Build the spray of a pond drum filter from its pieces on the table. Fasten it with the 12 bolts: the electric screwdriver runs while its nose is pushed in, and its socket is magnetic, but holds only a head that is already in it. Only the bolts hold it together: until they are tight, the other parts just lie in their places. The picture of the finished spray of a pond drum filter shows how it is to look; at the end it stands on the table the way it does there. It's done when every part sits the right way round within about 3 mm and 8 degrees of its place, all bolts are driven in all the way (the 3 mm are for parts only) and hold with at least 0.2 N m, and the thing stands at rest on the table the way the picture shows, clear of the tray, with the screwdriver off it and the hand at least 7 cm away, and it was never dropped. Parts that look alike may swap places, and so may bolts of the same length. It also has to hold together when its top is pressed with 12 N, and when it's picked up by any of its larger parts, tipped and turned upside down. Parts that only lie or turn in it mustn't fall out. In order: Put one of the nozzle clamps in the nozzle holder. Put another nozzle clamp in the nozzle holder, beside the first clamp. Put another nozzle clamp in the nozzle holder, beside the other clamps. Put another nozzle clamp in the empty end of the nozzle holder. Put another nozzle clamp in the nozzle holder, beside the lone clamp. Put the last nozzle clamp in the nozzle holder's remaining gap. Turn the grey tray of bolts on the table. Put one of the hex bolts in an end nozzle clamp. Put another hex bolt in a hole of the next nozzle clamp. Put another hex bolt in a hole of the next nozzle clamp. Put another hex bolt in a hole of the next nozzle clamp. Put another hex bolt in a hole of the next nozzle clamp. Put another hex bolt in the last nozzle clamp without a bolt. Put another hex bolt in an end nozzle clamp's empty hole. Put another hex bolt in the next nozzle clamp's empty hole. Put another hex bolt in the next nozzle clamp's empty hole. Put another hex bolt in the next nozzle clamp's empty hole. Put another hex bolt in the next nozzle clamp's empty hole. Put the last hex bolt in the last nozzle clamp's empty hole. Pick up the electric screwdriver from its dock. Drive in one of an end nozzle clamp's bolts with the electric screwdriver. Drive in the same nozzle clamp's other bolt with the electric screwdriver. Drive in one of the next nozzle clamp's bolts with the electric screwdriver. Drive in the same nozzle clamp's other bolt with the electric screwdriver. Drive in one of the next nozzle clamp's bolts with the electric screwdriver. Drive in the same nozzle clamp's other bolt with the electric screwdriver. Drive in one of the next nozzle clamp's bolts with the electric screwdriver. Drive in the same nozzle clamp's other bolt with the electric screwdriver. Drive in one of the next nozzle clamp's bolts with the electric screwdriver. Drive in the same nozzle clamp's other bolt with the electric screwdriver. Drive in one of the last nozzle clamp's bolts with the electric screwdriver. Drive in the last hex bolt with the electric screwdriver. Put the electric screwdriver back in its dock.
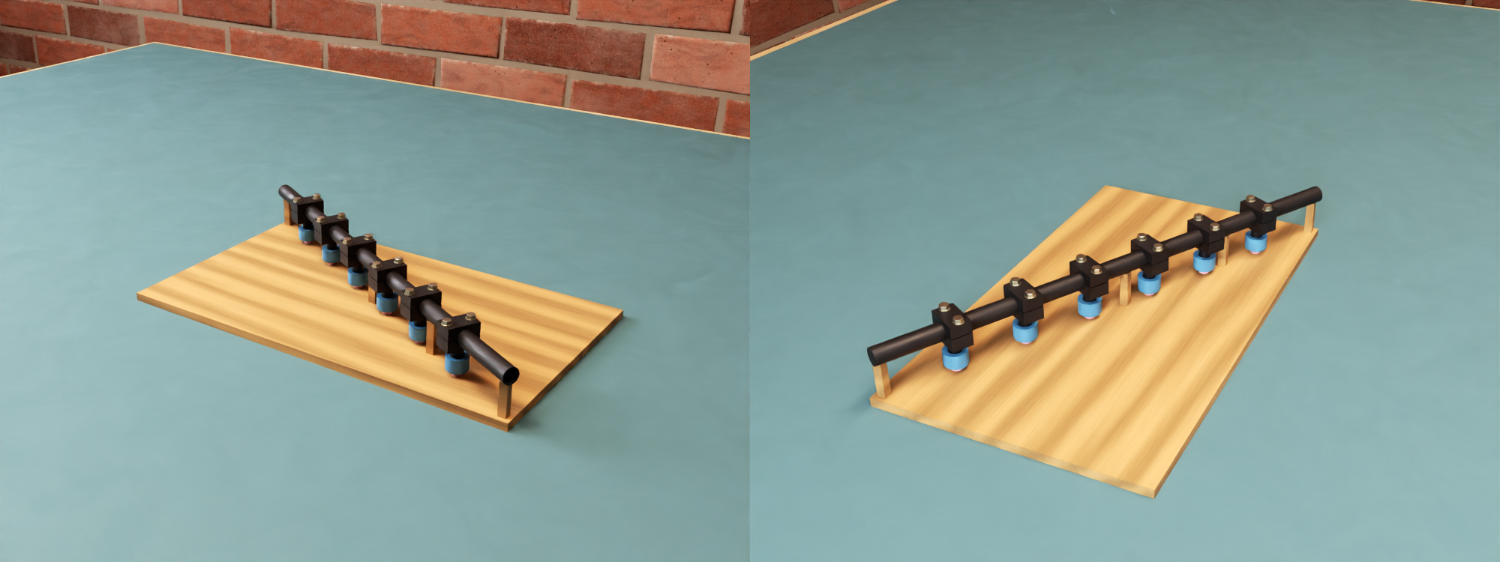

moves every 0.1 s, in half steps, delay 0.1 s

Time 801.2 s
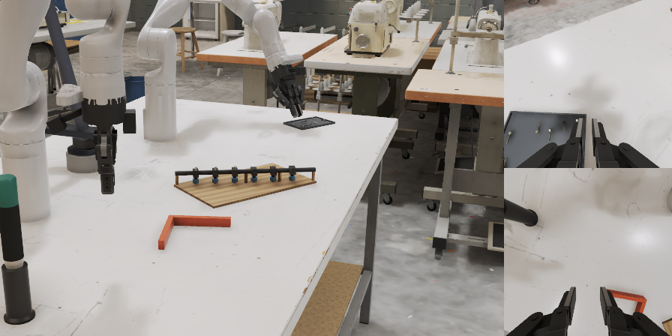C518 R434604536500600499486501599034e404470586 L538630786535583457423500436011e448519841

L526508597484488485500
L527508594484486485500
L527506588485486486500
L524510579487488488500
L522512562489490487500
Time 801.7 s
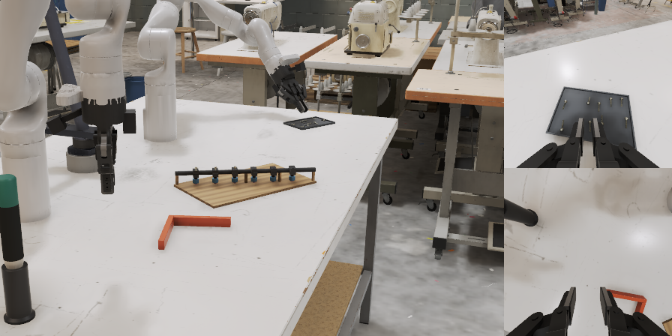C518 R434604536500600499486501599034e403470586 L545632811551571451431500428011e432544853

L520514544492494490500
L515510531495496493500e490546508
L512506515
L503508503499498498500
hold
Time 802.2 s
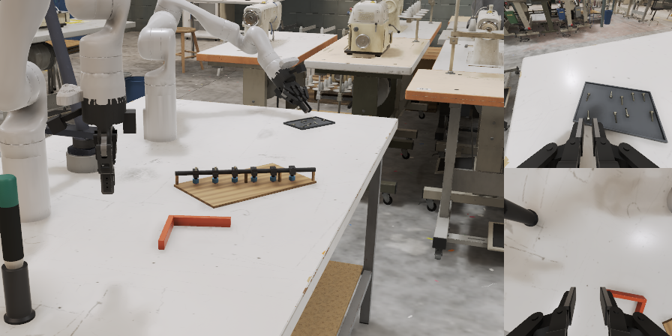C518 R434604536500600499486501599034e403470586 L549635820557565450434500425011e428558856

hold
hold
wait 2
L502500499
hold
hold
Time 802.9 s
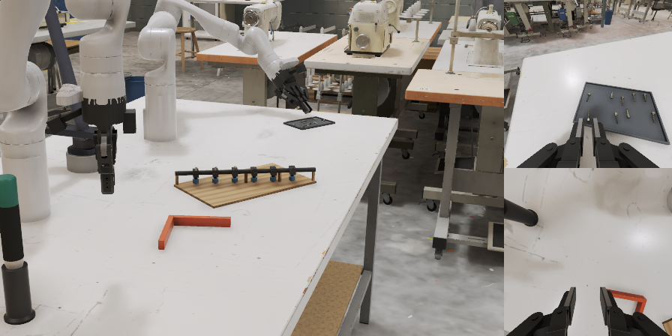C518 R434604536500600499486501599034e403470586 L549635819558564450434501425011e428558856

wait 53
L503502497
L509504495501502502500
L513508489501506502500
L517508488501508502500
L515510488
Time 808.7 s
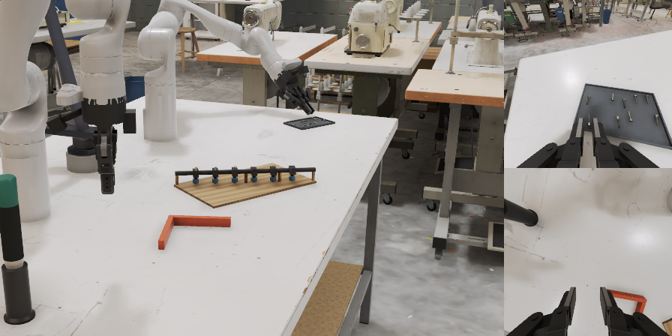C518 R434604536500600499486501599034e403470586 L551636818556565449432500426011e430558856

L511510490500504500500
L506510498
L503508497
hold
L501502502
